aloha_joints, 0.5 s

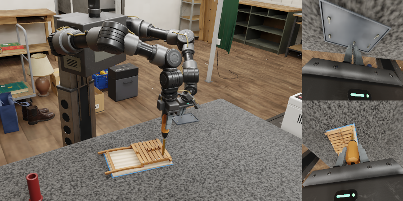R joints 109 16 -127 76 -64 25 -82, 616 -221 211, -2 -3 -100, 78 -62 0, 31. L joints 88 12 -128 77 -67 16 -58, 502 222 27, -26 16 -95, -53 -85 0, 7. Torso joints 748. Base. Camera 1051 -1158 829, -43 79 -44, 86 50 5
[1.531, 0.214, -2.239, 1.339, -1.165, 0.283, -1.004, 0.06, 1.894, 0.277, -2.221, 1.329, -1.124, 0.437, -1.430, 0.29, 0.748, 0.000, 0.000, 0.000]

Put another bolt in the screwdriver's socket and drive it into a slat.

[1.509, 0.204, -2.245, 1.310, -1.154, 0.277, -1.014, 0.08, 1.884, 0.274, -2.227, 1.312, -1.119, 0.436, -1.440, 0.00, 0.748, 0.000, 0.000, 0.000]
